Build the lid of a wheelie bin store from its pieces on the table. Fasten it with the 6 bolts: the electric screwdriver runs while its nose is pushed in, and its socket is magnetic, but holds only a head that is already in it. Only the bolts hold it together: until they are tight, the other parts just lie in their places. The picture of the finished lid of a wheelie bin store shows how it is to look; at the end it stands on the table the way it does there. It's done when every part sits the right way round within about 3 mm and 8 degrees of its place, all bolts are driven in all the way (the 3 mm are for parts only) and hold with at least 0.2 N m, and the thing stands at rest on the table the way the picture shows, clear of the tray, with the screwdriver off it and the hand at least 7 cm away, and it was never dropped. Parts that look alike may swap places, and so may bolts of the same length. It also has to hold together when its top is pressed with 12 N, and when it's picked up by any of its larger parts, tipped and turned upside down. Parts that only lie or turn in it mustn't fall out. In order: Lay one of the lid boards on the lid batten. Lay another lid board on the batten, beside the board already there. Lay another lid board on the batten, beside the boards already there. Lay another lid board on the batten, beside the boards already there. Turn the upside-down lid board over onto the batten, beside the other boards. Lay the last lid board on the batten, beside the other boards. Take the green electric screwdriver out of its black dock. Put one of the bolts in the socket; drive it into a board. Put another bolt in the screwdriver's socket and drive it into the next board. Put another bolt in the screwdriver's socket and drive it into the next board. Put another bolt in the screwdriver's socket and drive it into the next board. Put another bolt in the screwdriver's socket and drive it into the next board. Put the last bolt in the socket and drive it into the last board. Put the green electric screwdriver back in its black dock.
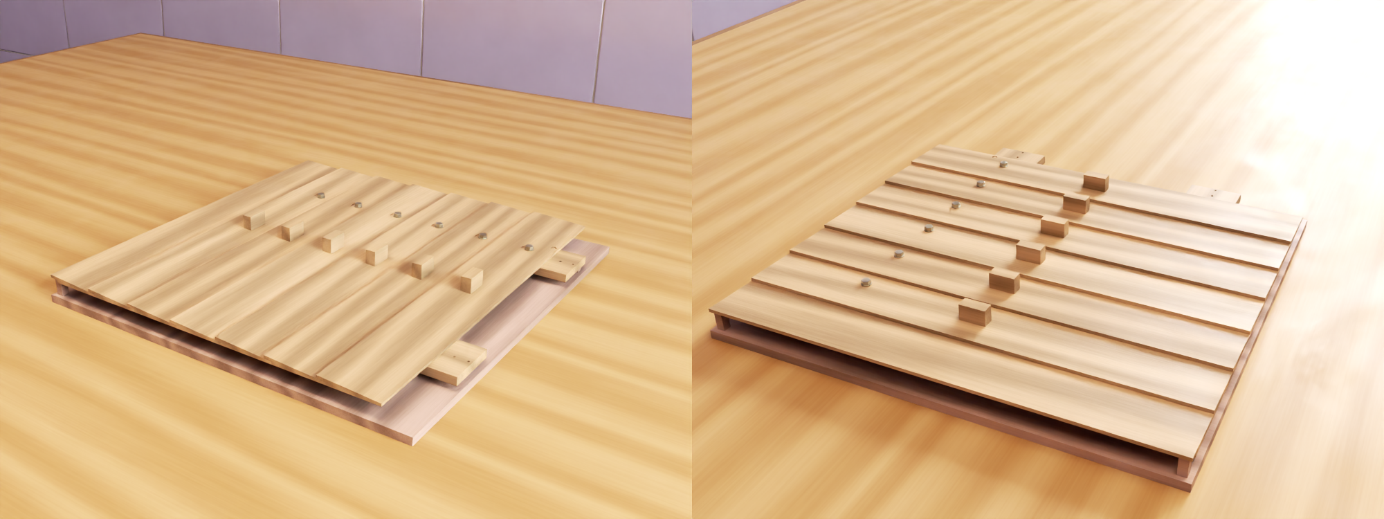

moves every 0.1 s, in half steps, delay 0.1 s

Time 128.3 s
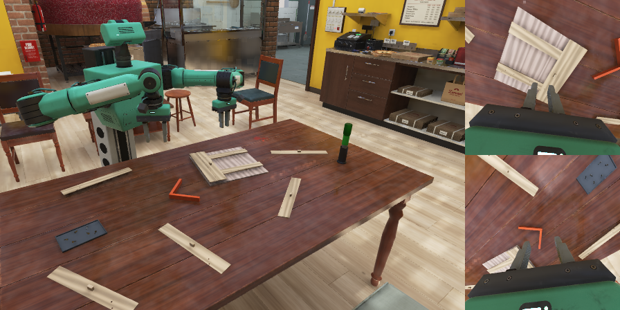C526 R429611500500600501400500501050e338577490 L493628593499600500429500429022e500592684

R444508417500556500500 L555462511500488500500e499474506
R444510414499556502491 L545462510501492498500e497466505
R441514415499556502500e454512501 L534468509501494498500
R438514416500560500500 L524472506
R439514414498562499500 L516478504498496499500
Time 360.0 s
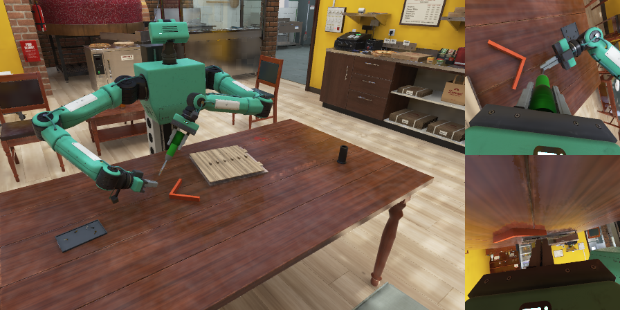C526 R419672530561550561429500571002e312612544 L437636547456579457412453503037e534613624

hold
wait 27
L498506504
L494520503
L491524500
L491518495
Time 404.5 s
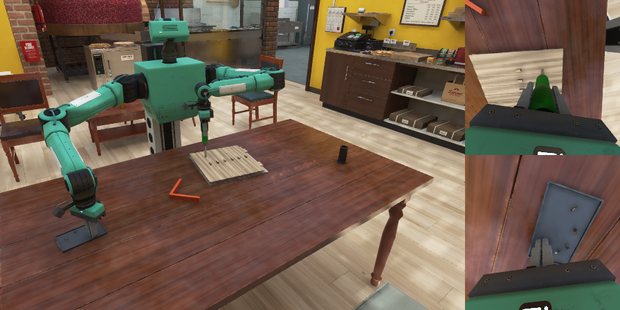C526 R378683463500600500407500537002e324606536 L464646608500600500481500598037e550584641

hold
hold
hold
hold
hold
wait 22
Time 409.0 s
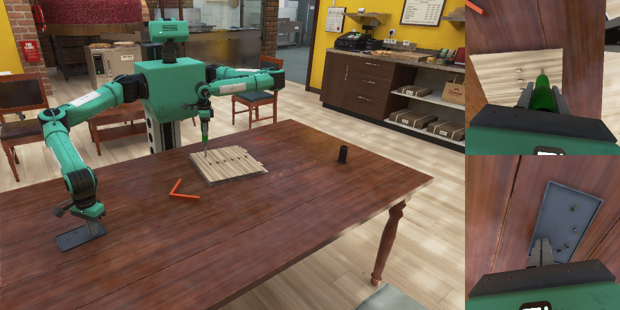C526 R378681464500600500407500537002e323605537 L464645608500600501480499598037e550584641

R516466529504502497500 L498492504
R525470543505504494500 L498484504499498502500
R536476557511506488500 L497468501
R542482570518510482500 L496458498
R548488581526512477500 L493458487
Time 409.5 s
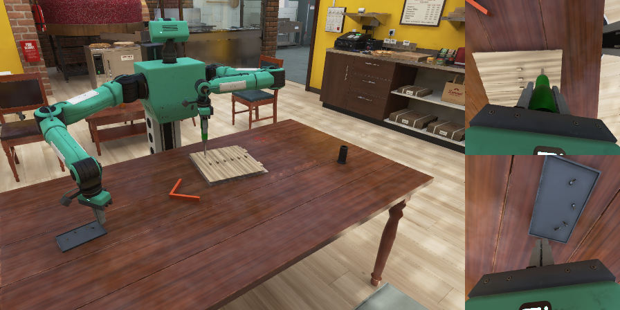C526 R385675476508599508409504542002e318603539 L464640607499600500478500597037e550581641

R554492587529514475500 L487466473497500501500
R555494590535516471500 L479476458495500504500e480488478
R557494589538518470500 L472484445492500507500
R557494584538516470500 L466490432486502513500
R557494582540516471500 L460496425482502518500
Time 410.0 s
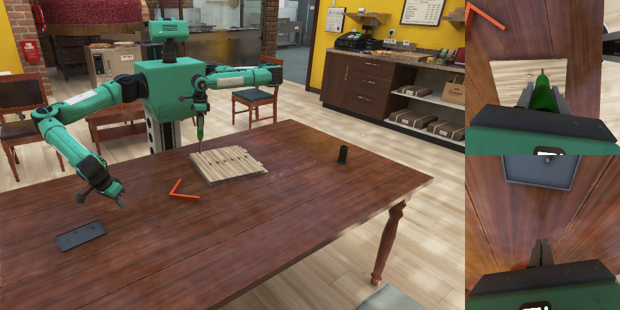C526 R399674498533588534418509556002e314606542 L458635595494600495478504597037e546580636

R556492579539516473500e498514504 L459498420479502523500
R554492578538514475500 L454500415475502525500
R550492576535512476500 L453500410472502528500
R547494574534510479500 L453502410470502527500e488546485
R542494567529508484500e501516503 L454502411473502526500
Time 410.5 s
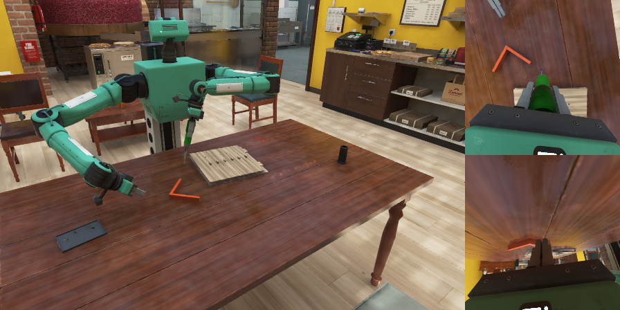C526 R412672517554564554426505568002e312610544 L447636571473593474477520595037e543590631

R535492562525506486500 L456500416475502525500
R531490553517504489500 L462496426478500520500
R524500544513502493500 L468500440483500516500
R517496527507502495500 L474494450486500513500
R511498517504502497500 L479494462490500511500
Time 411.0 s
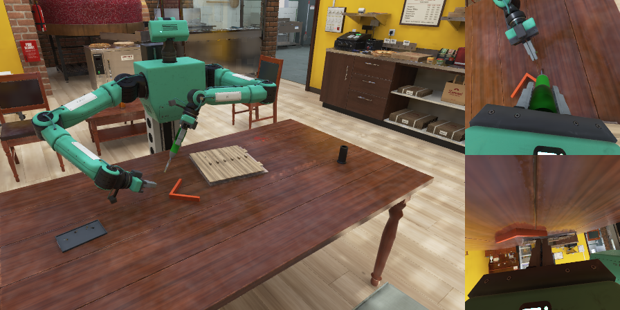C526 R419672529561551561429500570002e312612545 L438636553459582459474532591037e538598626

L486494475493500505500
R502498505 L491494486
R500498504500500500500 L497494494497500501500
hold
hold
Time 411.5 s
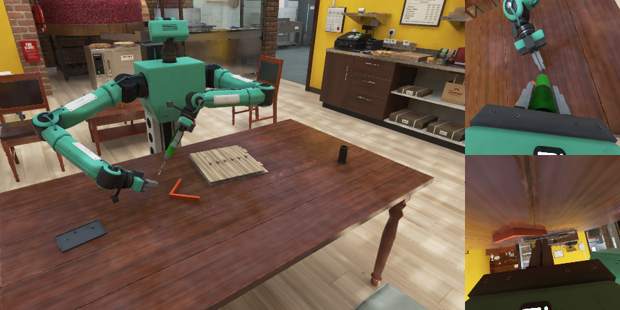C526 R419671530561550561429500571002e312612545 L435636548457579457473534590037e536599624

L500496504499500502500
hold
L501498503
hold
hold
hold
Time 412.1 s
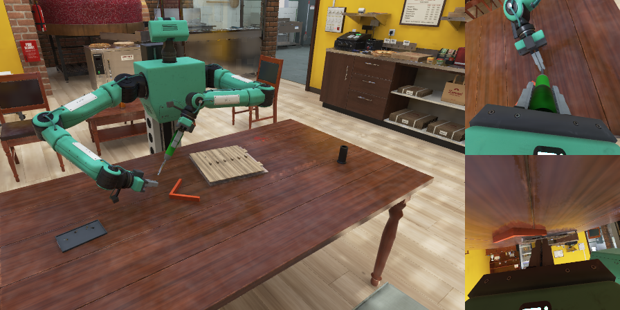C526 R419672530561550561429500571002e312612545 L435636548456579457473534590037e536600624

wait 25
L503498504
L504508502
L504518497
L500518496
L494514495
L493510496
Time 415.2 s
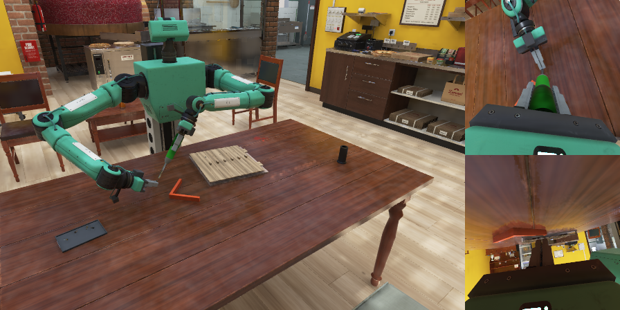C526 R419672530561550561429500571002e312612545 L435640547456579457473534590037e535602624

L494506499
R501496503 L497502501
L498500499
L498500499
L498500499
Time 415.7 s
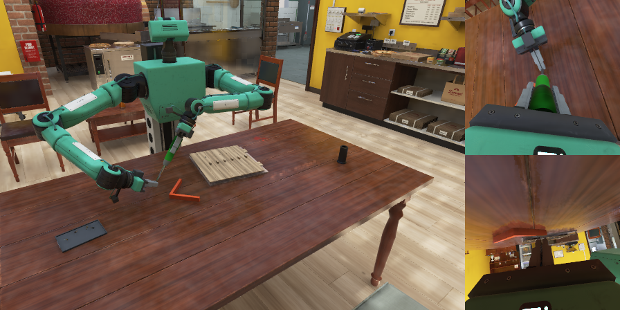C526 R419672530561550561429500571002e312612545 L434642545456579457473534590037e534604623

R501494503495500504500 L498498499504494502500
R499494502490500511500 L498496499506488505500
R499492502482498518500 L497496501511478513500
R499492502477498522500 L499498502518466518500
R500492500476500524500 L502498501526450527500
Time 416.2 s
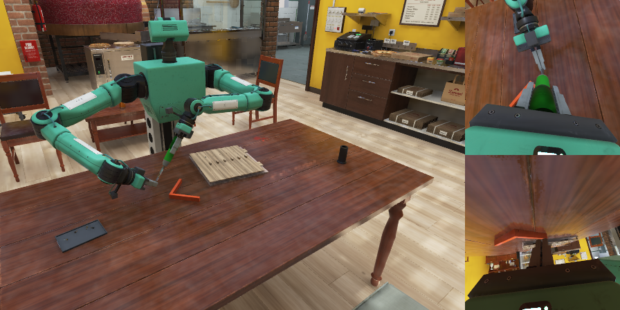C526 R419671530554564555429500570001e311609545 L434641545457579457457524587037e534605623

R498494499480500521500 L499500502534438534500
R498496499484500517500 L499500502540428539500e494528499
R499496502490500511500e505490494 L499500502544422541500
L499498502545420544500
R501494503 L499498502543422543500
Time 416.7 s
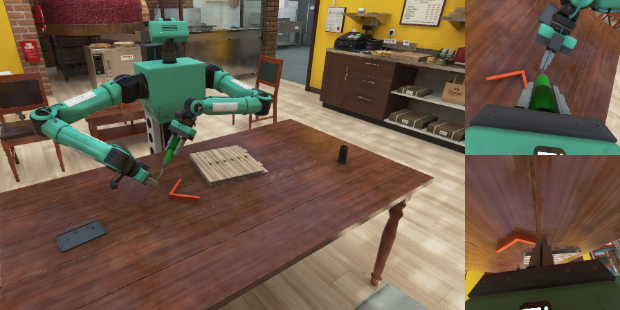C526 R418671529545577546429500570001e312606544 L434641545457579457413476543037e532612623

L501500503538434536500
L501500503527452526500
R501496503 L499500502515474515500
hold
hold
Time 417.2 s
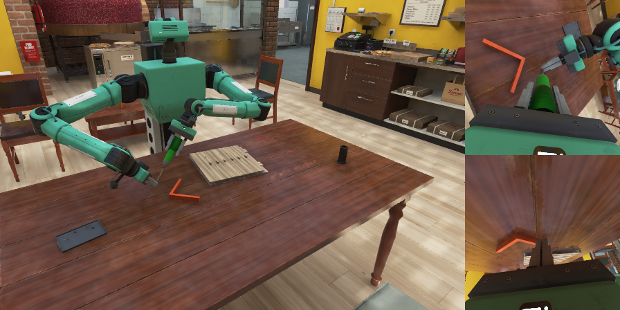C526 R418671529545577546429500570001e312606544 L434642545456579457412453503037e531617623

hold
hold
hold
hold
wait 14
R501498503500500500514
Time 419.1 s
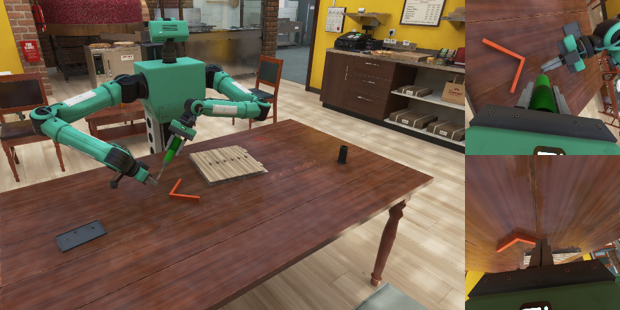C526 R418671529545577546429500570001e312606544 L434642545456579457412453503037e531617623

R501498503500500500511
hold
hold
R499496502 L502492505
R496492500 L505488507
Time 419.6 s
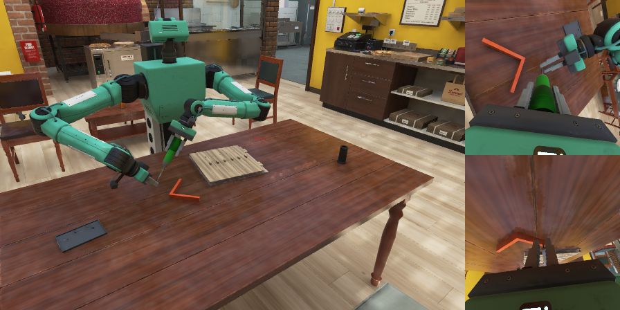C526 R418671529545576546429500570012e312606543 L434642545456579457412453503037e531617623

R487488491497500501500 L510484515
R479486480495498502500 L517480524501500498500
R468490465492494503500 L523480537503500495500
R459494449486490504500 L532484551506500492500e531476519
R449500437480486508500 L543488565510500489500
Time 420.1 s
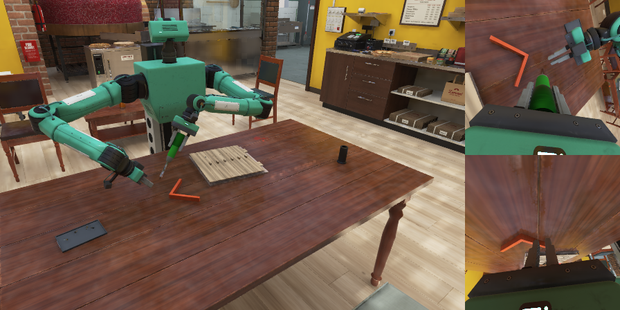C526 R412669521542580543426503568012e310605544 L439639552459582459410456502037e536614626

R440502430474482511500 L550486581515500485500
R433504429471478512500 L554484587518500482500
R433502429468476513500e502486496 L551486588520500479500
R434502427469476515500 L552488586521500477500
R434500427468474517500 L555488590522500475500e526454523
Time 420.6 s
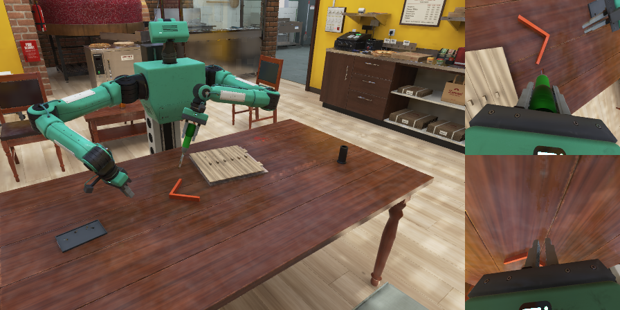C526 R396670502527592528414510551012e309602545 L451636573474593473404471496037e545605633

R433500426469472520500 L557488593524500476500
R429500420469472520500 L559486594524500476500
R432502419472472519500 L559490594523500478500
R434502424476476519500 L555492590520500479500
R442504434482480518500 L549498582516500483500
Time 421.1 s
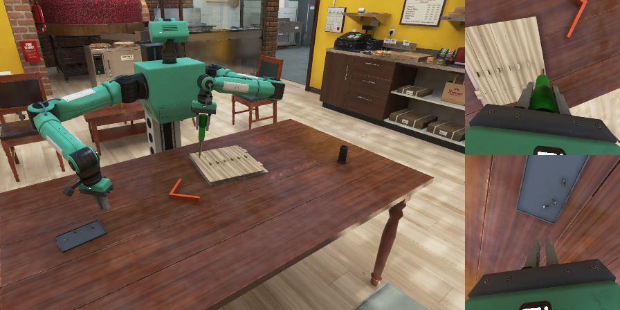C526 R379671481507599508404505526012e311601544 L465634597493599492401492492037e551596642

R452506445486486513500 L542504571514500487500
R464508456489490508500 L533512558509500491500
R472510467493494505500 L523516542505500494500
R482510479 L516518529
R489508487 L510512516
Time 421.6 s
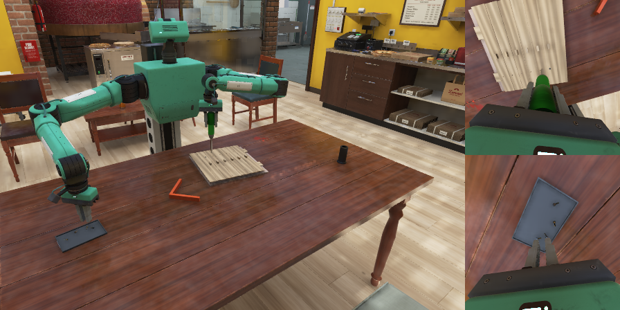C526 R370674470500600501402500518012e313602542 L473637610500600499400500492037e556596649

R494504495 L504506509
L502500505
R501498503
hold
hold
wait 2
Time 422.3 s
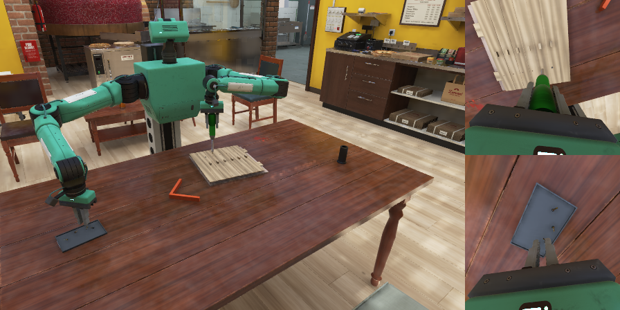C526 R369675469500600500402500518012e313602542 L473639611500600500400500492037e557597650

hold
hold
hold
hold
hold
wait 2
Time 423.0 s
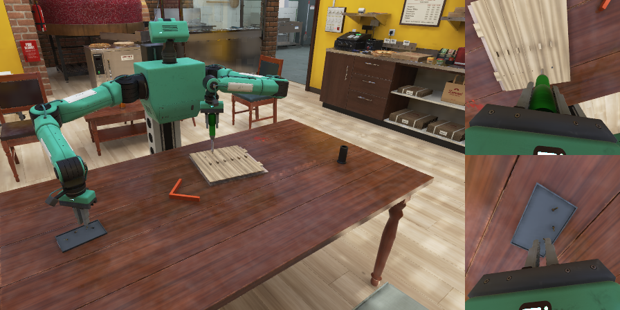C526 R369675469500600500402500518012e313602542 L473639611500600500400500492037e557597650

hold
hold
hold
hold
hold
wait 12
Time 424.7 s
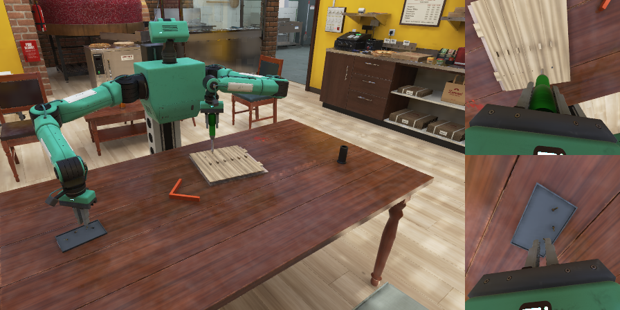C526 R369675469500600500402500518012e313602542 L473639611500600500400500492037e557597650

hold
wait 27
L499502506
L499512511
L499516511
L499514506
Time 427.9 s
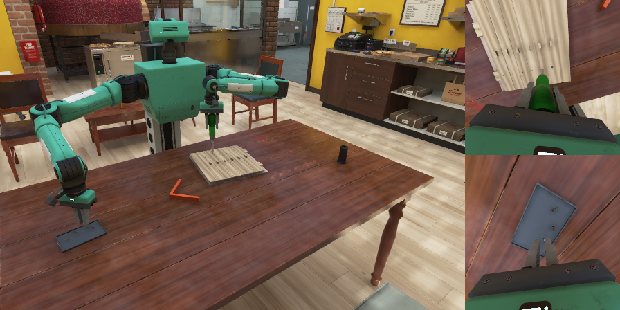C526 R369675469500600500402500518012e313602542 L473641612500600500400500492037e557598650

L501510503
L501506503e501500503
L503502504
L504498502
L504498502
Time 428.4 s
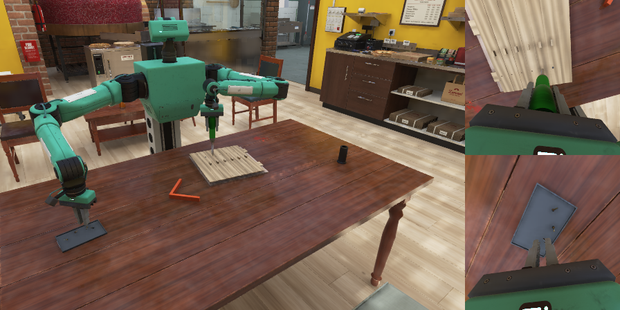C526 R369674469500600500402500518012e314601542 L473643612500600500400500492037e557599651

L503496504
L499496506
L495496506
L495496502
L496496495
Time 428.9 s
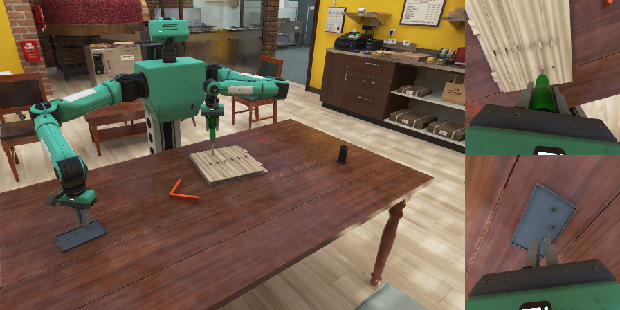C526 R369674469500600500402500518012e314601542 L473643612500600500400500492037e557599651

L501496494
L506496497
L507496504
L504498509
L500498509
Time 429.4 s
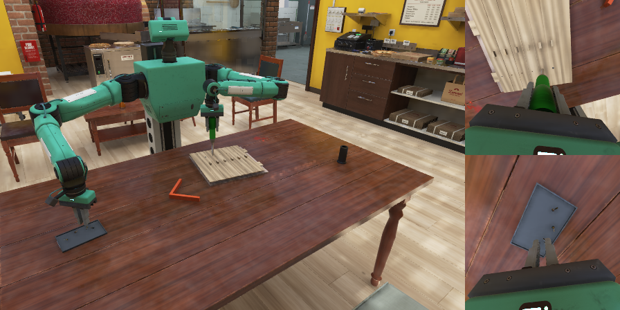C526 R369675469500600500402500518012e314601542 L474643612500600500400500492037e557599651

L495498504
hold
L499498502
L502498501
hold
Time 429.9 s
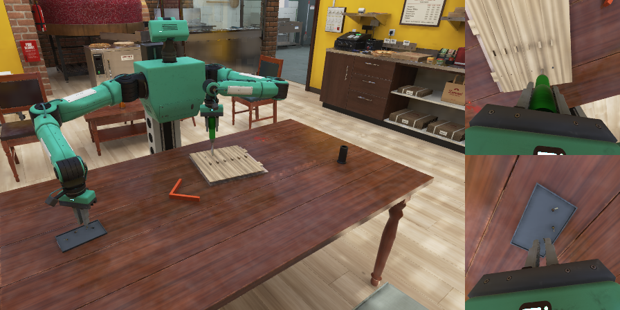C526 R369675469500600500402500518012e314601542 L473644612500600500400500492037e557599651

hold
hold
hold
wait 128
R501500503 L501498503
R500504504 L501504503
